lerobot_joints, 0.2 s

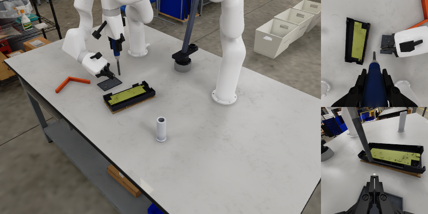R joints 3 24 -7 131 61 79 -144, 404 -158 72, -31 86 -41, 95 24 -21, 2. L joints 50 12 4 97 -1 71 54, 384 -101 255, 0 0 -100, 0 -100 0, 34. Camera 1011 800 818, -54 -52 -66, -70 72 0
{"right_j1.pos": 2.9, "right_j2.pos": 23.9, "right_j3.pos": -6.6, "right_j4.pos": 130.9, "right_j5.pos": 60.7, "right_j6.pos": 79.1, "right_j7.pos": -144.4, "right_grip.pos": 2, "left_j1.pos": 50.0, "left_j2.pos": 12.5, "left_j3.pos": 3.5, "left_j4.pos": 96.9, "left_j5.pos": -0.9, "left_j6.pos": 70.6, "left_j7.pos": 53.7, "left_grip.pos": 38}

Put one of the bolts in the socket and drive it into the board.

{"right_j1.pos": 3.2, "right_j2.pos": 25.9, "right_j3.pos": -6.5, "right_j4.pos": 130.3, "right_j5.pos": 62.5, "right_j6.pos": 81.3, "right_j7.pos": -156.4, "right_grip.pos": 0, "left_j1.pos": 50.0, "left_j2.pos": 12.3, "left_j3.pos": 3.5, "left_j4.pos": 96.9, "left_j5.pos": -0.9, "left_j6.pos": 70.7, "left_j7.pos": 53.7, "left_grip.pos": 0}
